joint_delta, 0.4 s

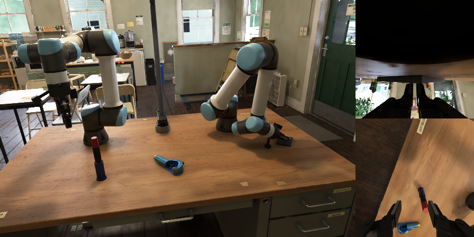R joints -13 -2 95 92 90 53, 553 -398 330, 1 0 -100, -91 -41 0, 54. L joints -32 38 149 209 147 -116, 325 666 26, -26 82 -51, -95 -31 -2, 6. Camera 1472 -83 659, -92 12 -37, 14 99 -4

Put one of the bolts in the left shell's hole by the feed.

L505468505465502509494
